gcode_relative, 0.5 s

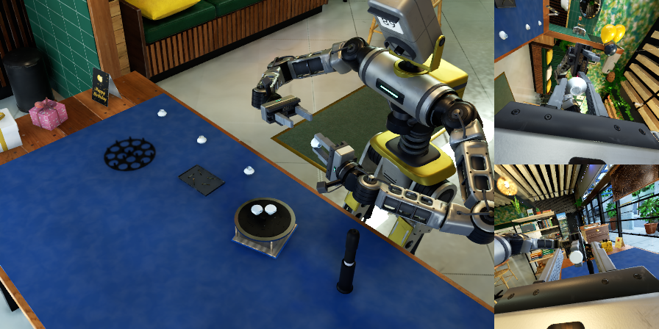R 399 -44 402, 0 98 19, 100 0 -1, 54. L 387 36 365, 0 -100 5, 0 5 100, 36. Base. Camera 1149 983 1280, -38 -67 -64, -87 50 -1

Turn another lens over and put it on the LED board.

T2 G91 G1 X10.4 Y-22.4 Z21.3 A-9.1 B0.3 C-0.2 S33.1
